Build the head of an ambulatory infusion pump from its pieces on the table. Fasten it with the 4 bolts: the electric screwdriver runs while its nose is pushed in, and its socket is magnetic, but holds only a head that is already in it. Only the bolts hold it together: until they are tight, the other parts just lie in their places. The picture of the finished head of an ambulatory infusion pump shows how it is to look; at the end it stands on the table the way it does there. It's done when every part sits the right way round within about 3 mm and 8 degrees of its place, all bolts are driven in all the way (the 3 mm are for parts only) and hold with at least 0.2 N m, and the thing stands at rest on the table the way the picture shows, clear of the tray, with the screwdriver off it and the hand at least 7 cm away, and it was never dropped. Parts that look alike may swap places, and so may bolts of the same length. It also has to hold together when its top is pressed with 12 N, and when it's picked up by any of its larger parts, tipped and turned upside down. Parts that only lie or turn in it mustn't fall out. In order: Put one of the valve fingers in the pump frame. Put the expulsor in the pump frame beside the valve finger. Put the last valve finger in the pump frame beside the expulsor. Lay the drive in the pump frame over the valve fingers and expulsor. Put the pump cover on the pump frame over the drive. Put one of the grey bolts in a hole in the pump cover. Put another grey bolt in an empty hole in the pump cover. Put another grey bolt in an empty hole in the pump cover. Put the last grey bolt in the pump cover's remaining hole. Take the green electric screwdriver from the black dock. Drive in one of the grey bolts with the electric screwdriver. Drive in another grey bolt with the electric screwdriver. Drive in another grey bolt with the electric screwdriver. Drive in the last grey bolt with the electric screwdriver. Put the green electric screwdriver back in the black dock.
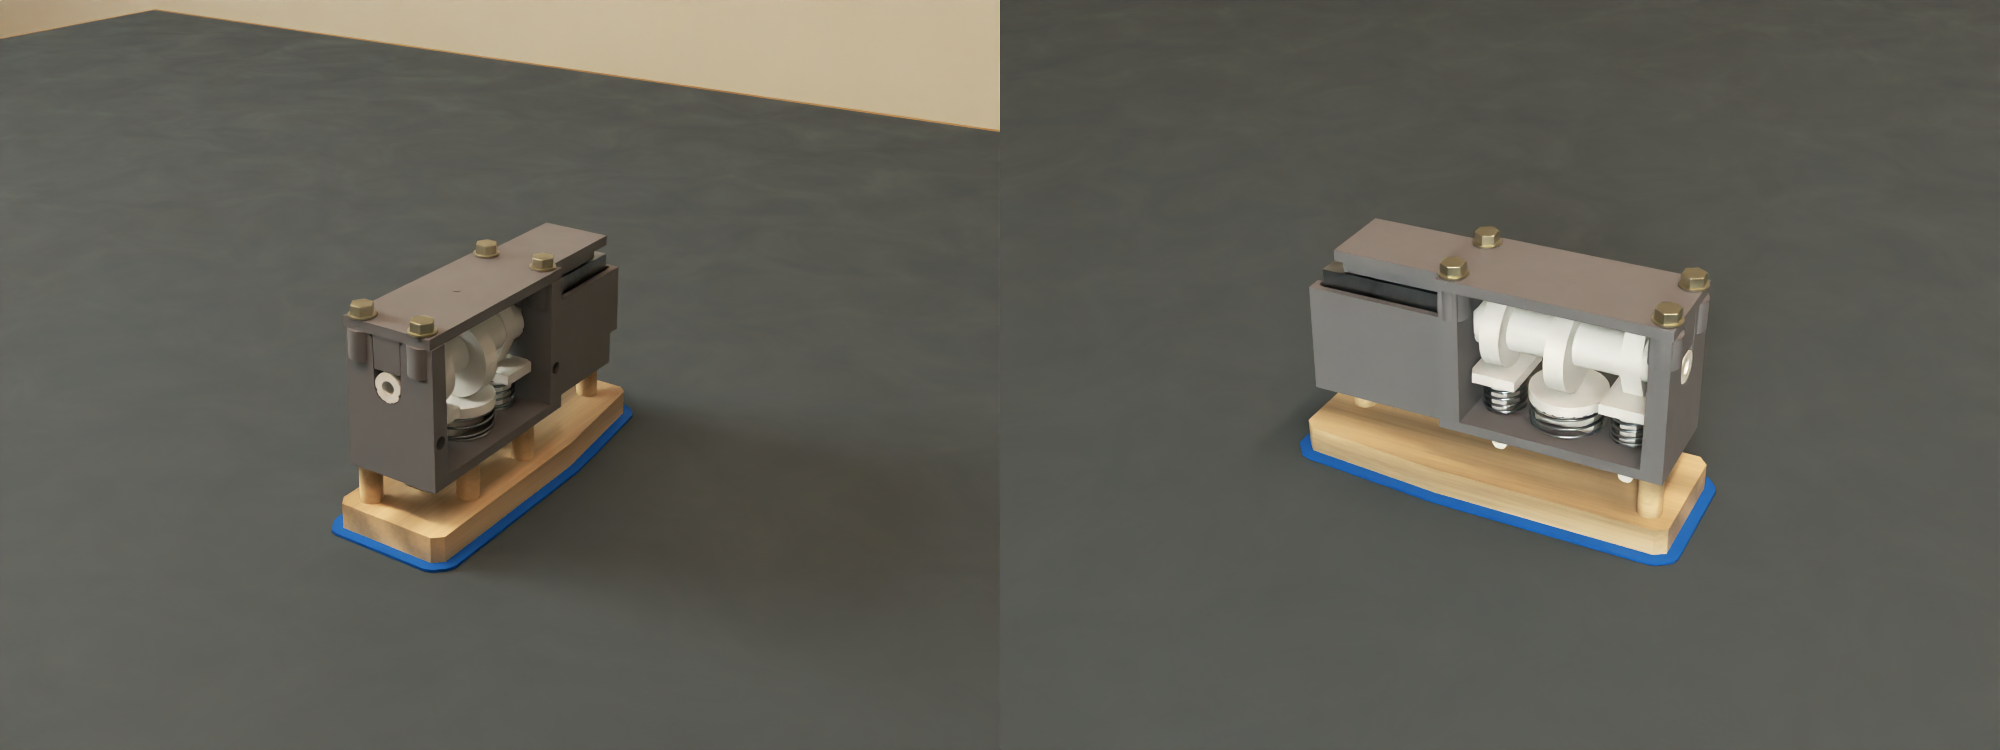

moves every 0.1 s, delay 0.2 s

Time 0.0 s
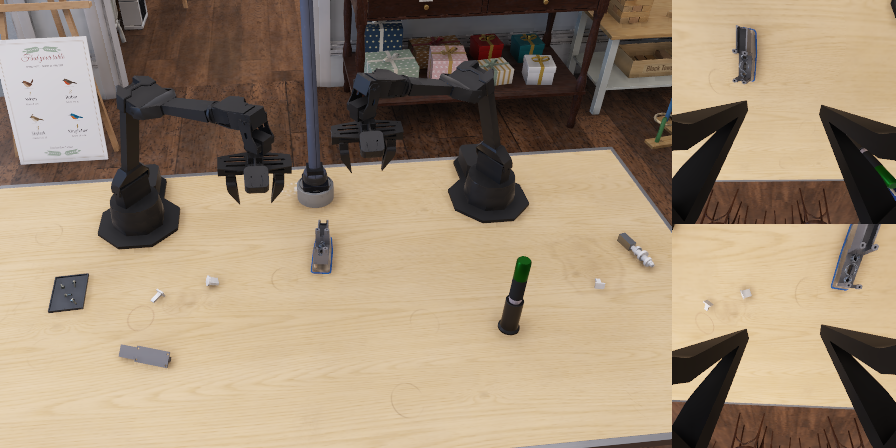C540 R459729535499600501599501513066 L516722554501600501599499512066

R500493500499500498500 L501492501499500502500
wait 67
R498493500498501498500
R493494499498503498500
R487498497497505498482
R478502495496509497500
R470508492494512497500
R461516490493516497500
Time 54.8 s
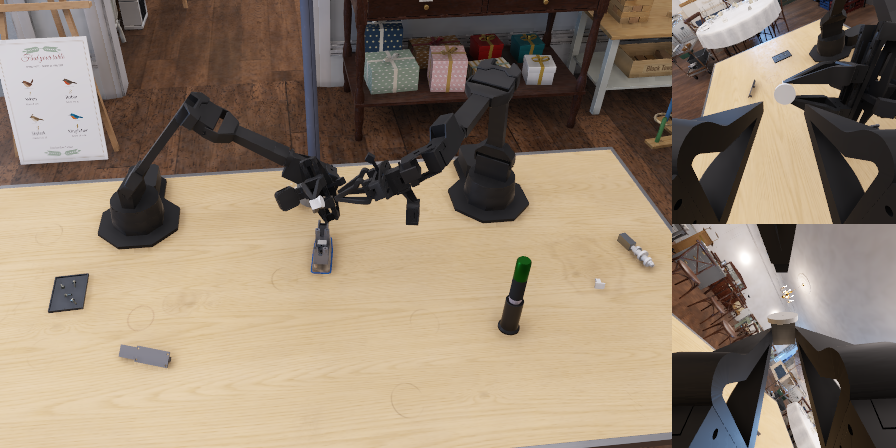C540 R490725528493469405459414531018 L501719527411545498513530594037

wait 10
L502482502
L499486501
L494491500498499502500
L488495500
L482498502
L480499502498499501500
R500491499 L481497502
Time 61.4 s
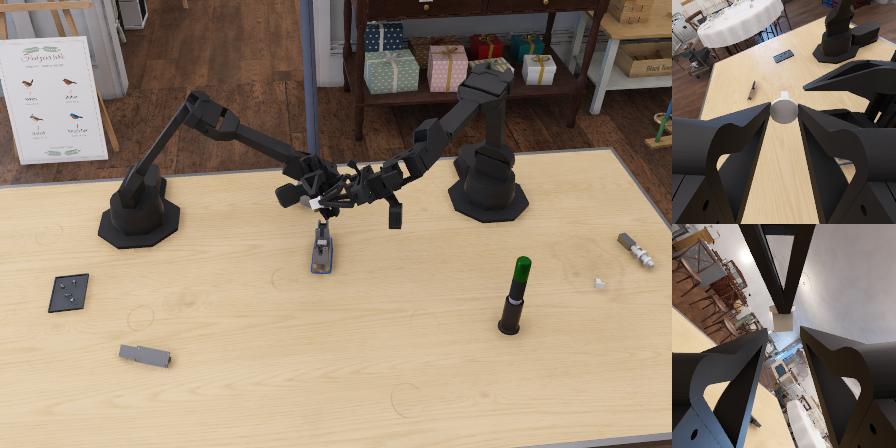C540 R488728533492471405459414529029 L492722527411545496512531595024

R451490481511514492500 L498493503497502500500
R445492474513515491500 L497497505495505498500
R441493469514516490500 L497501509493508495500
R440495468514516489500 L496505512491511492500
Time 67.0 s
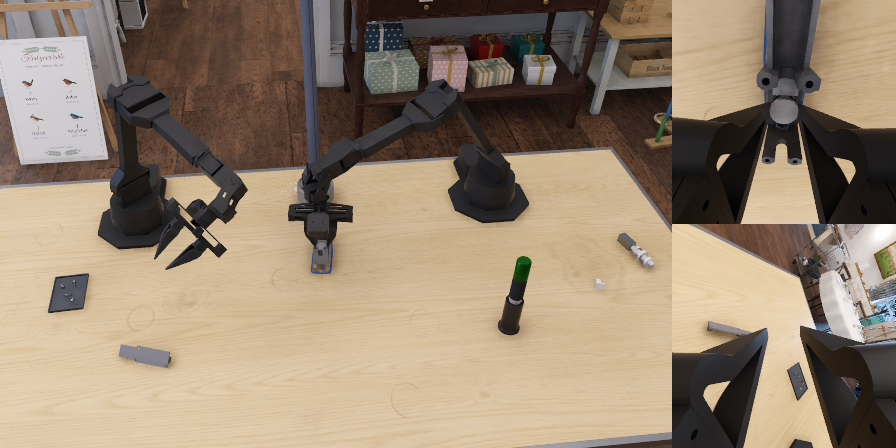C540 R413738495435548440432429517029 L490780555498600492600502500024

hold
L499498499
L499499499
L499501498500499501500
L499502498
L499502499
L499501499
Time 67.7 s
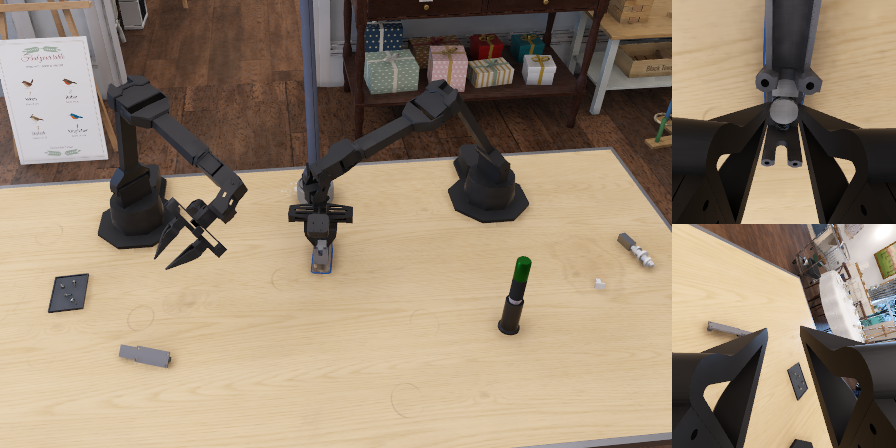C540 R413738495435548440432429517029 L490781555498600492600502500024

hold
hold
hold
L499498499
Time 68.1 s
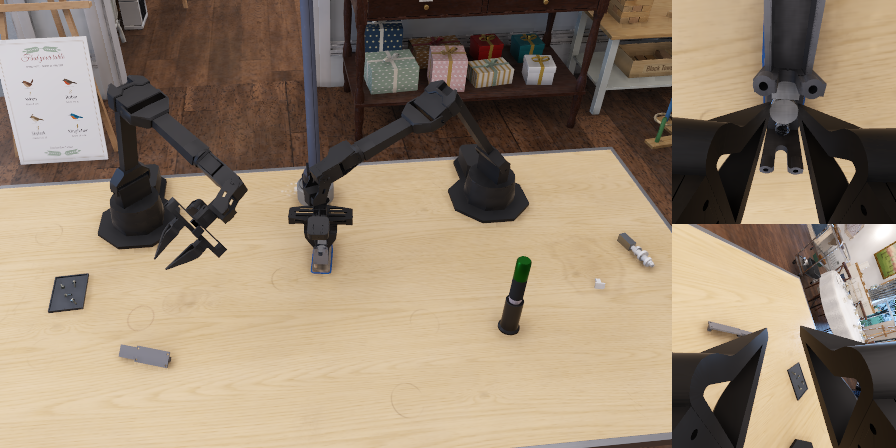C540 R413738495435548440432429517029 L490782555498600492600502500024

L499498499500499501514
L499498499500499501506
hold
hold
hold
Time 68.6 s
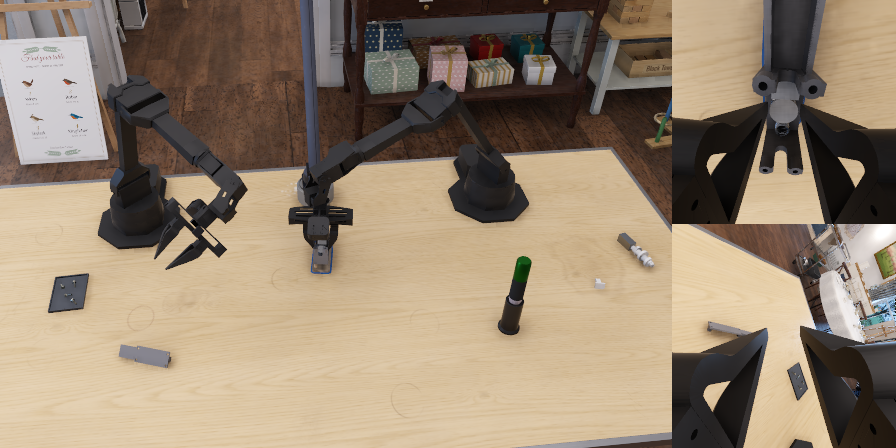C540 R413738495435548440432429517029 L490782555499600493600501501030

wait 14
L498495498
L497493498499500502500
L497486497
L496472497498500504500
L496459497498500505500
L497449497498498506500
L502443496498496506518
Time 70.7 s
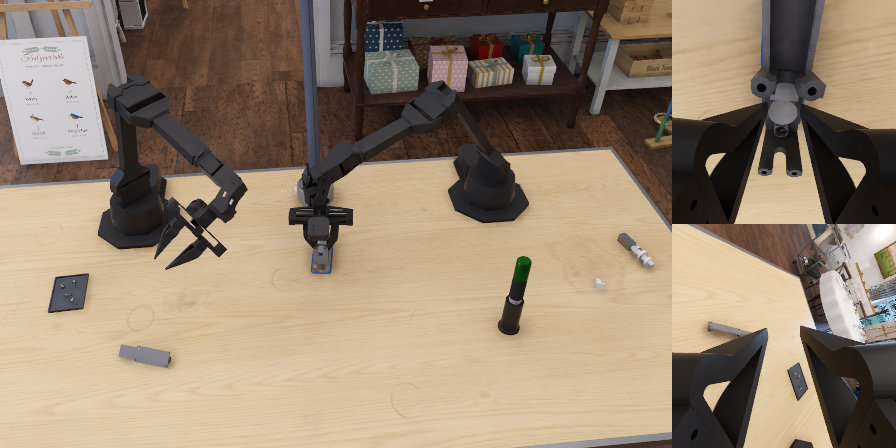C540 R413738495435548440432429517029 L491782555499600493600501501030

L514447495498493504500
L526454494498489503500
L540462493498484503500
L550470492498480503500
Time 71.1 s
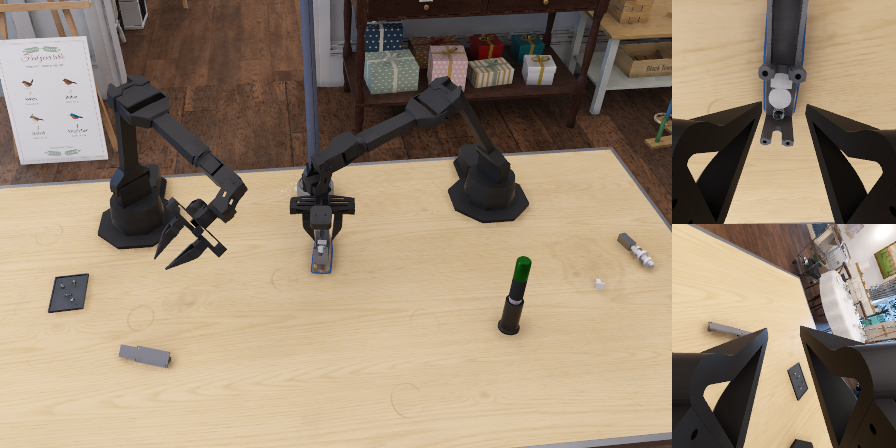C540 R414738495435548440432429517029 L493772555499600493600502505048

L557475492498477503500
L561478492498475503500
L563481493498475502500
L565483493498475502500
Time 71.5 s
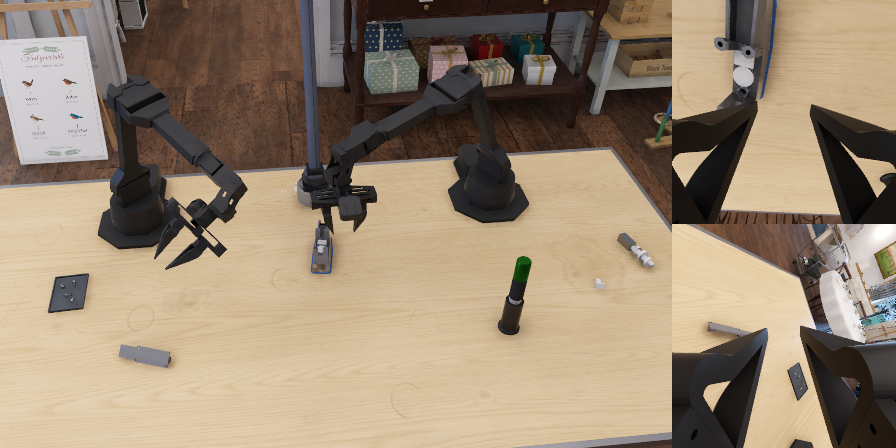C540 R413738495435548440432429517029 L508766554501600493596501527048

L565484493498474502500
L566486493498474502500
L566487493498473501500
L567490493498472501500
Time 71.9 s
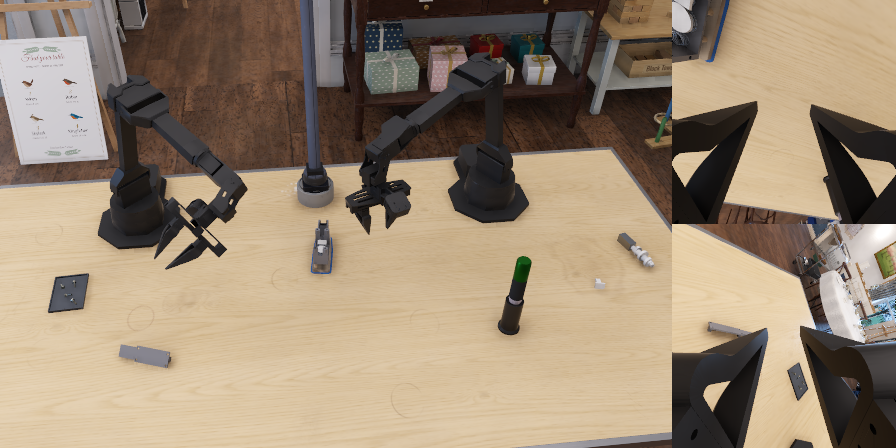C540 R414738495435548440432429517029 L529764552503600494584500554048

L567492492498470501500
L567494492498468501500
L566495492498467500500
L566496492498467500500
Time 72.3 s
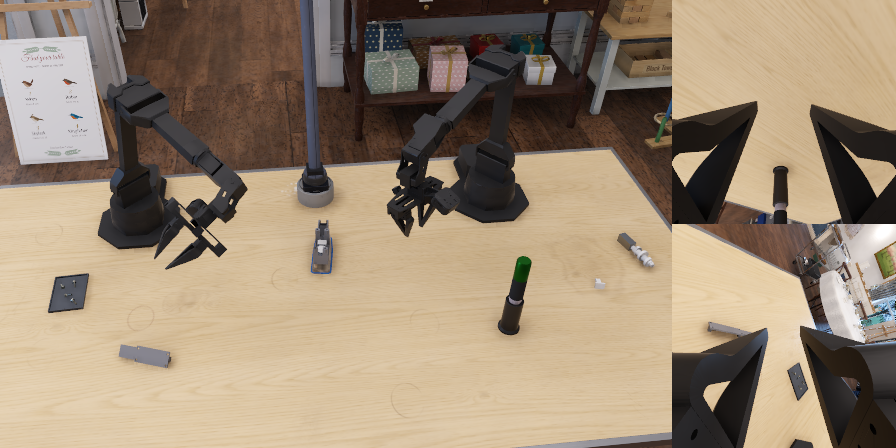C540 R414738495435548440432429517029 L551763551506600496563499578048

L565497491498467500500
L566498491497466500500
L566498492497466500500
L567498493498466499500
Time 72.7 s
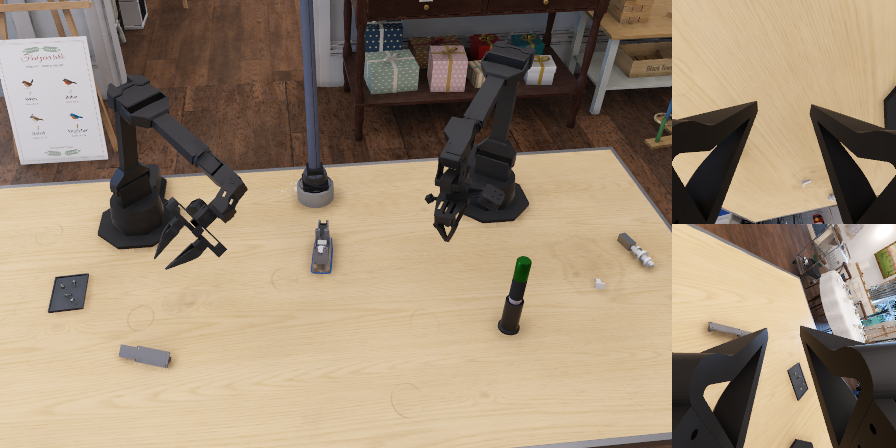C540 R414738495435548440432429517029 L572764549508600499530498595048

L567500494499466499500
L566501494500466498500
L566500492500466498500
L565499490499466498500
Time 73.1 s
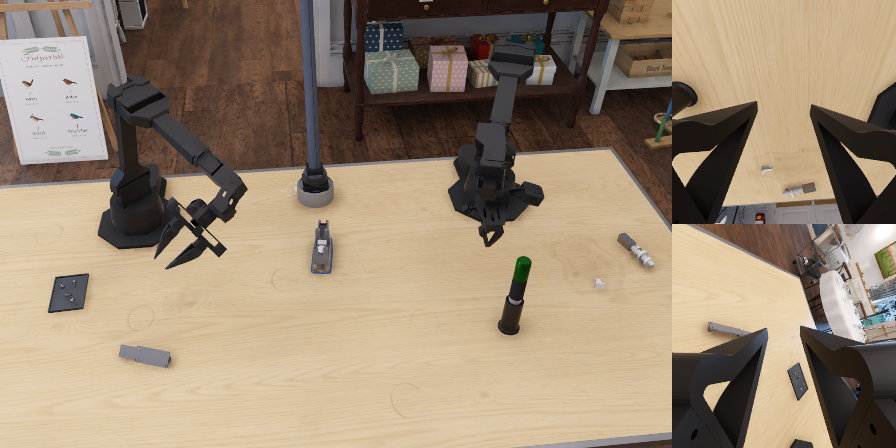C540 R414738495435548440432429517029 L594766547510600503491498600048

L566499489499466498500
L565499488499465498500
L564501488499464498500
L562504488499464498500
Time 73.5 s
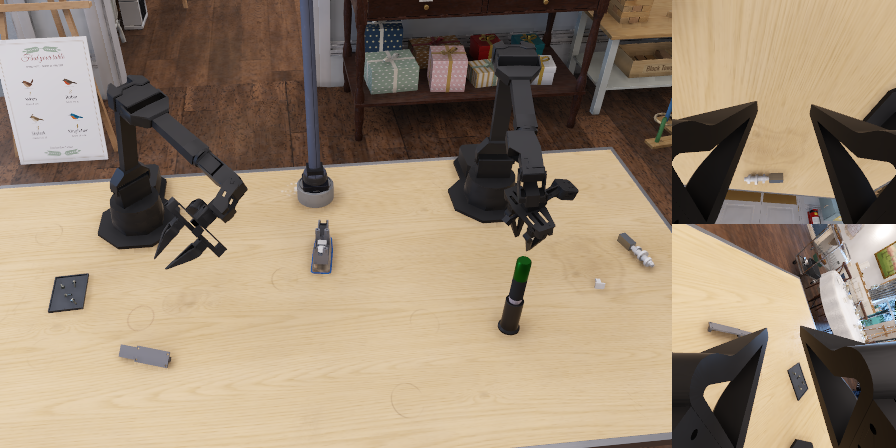C540 R414738495436548440432429517029 L614767545510599507454498589048

L560507488499463498500
L558509487500463498500
L556511487500462497500
L553511487500464497500
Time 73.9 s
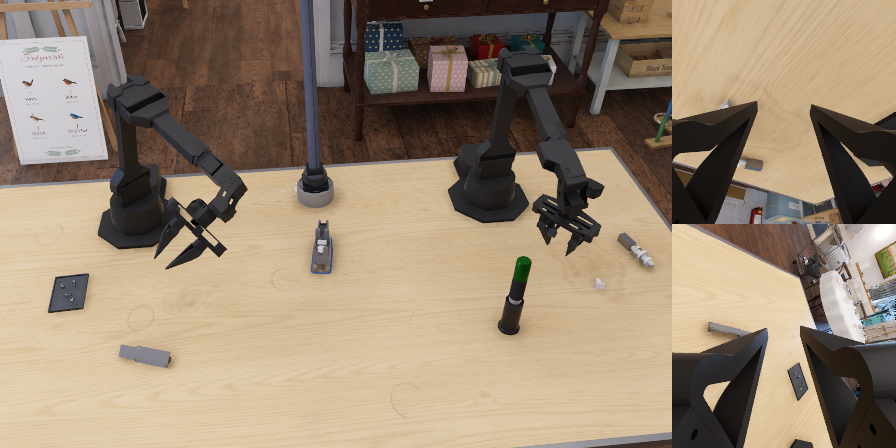C540 R414738495436548440432429517029 L634769542508599511422499562048

L547510488500468497500
L539507490500473498500
L530504492499480499500
L521502493499486499500
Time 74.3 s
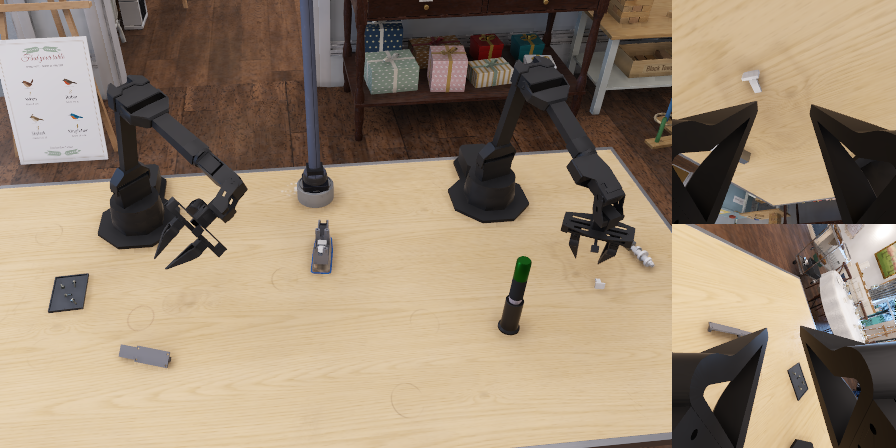C540 R414738495436548440432429517029 L650774539505599515404500527048

L513499495
hold
hold
hold
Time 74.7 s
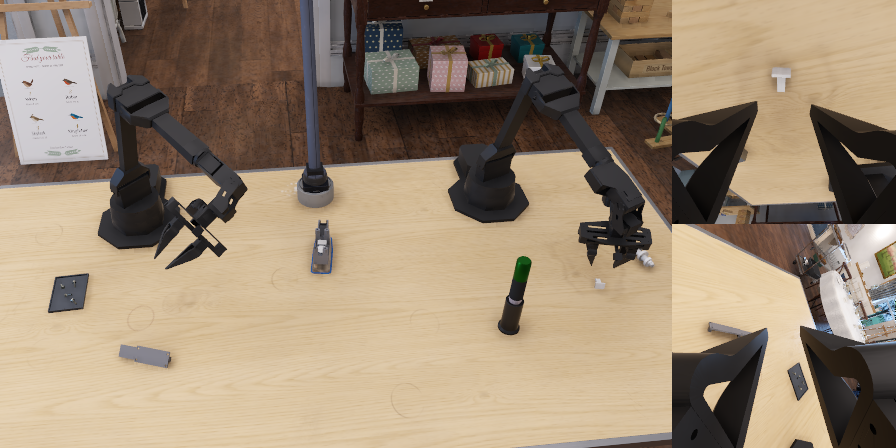C540 R414738495436548440432429517029 L656777538503599516401501512048

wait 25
L502495497
hold
hold
hold
hold
hold
hold
hold
hold
hold
hold
hold
hold
hold
L502493498496500500500
L502491499494501501474
L502492500490501503500
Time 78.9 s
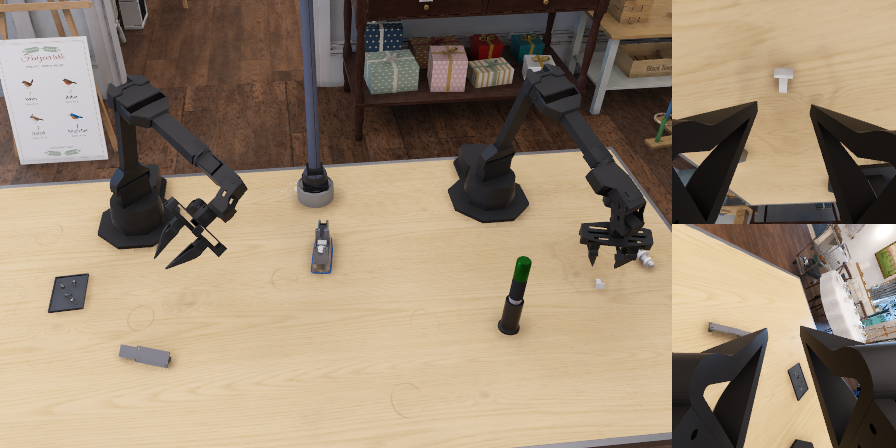C540 R414738495436548440432429517029 L656777538502599516401501512048

L502493501487502504500
L503494502483501505500
L503497502480501506500
L503498503477500505500
